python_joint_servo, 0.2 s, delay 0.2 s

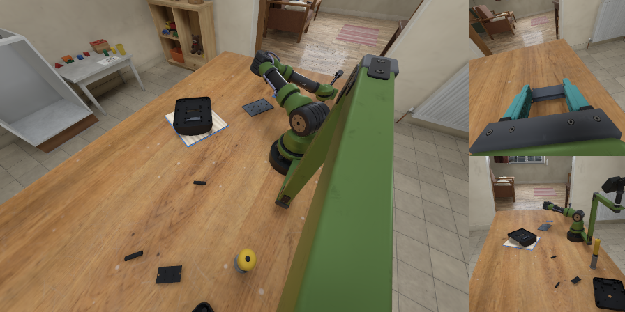R joints 33 82 -71 128 6 -70 -81, -39 -507 48, -9 -90 -43, -100 9 2, 62. Camera 16 436 537, 29 -51 -81, -87 -49 0
arm.servo_j([0.570, 1.428, -1.236, 2.241, 0.109, -1.216, -1.417])
arm.gripper.move(0.062)

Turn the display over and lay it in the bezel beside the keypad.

arm.servo_j([0.270, 1.184, -1.417, 2.313, -0.620, -0.926, -1.228])
arm.gripper.move(0.057)
